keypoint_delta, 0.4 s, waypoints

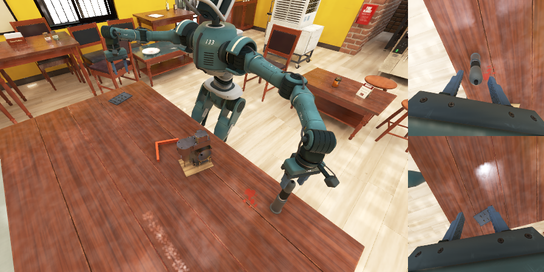R -494 489 1058, 0 100 0, -80 0 -59, 54. L 309 558 341, 0 100 0, -98 0 -21, 56. Base. Camera 766, 0 70 72, 100 -1 0

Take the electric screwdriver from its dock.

R500500500 L499545501509500501492500497 B500500500
